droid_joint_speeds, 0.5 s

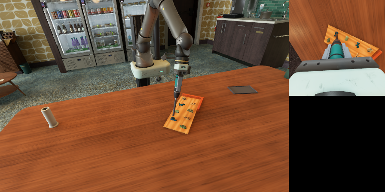R joints -14 32 -6 97 -19 39 -51, 633 40 163, 28 -22 -93, -92 23 -33, 33. Torso joints 472. Base. Camera 1218 -241 522, -84 15 -53, 22 97 -8

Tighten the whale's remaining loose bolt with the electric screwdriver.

[0.05, 0.19, -0.15, -0.43, 0.64, 0.45, 1.09, 0.79, 0.000, 0.000, 0.000, 0.000]
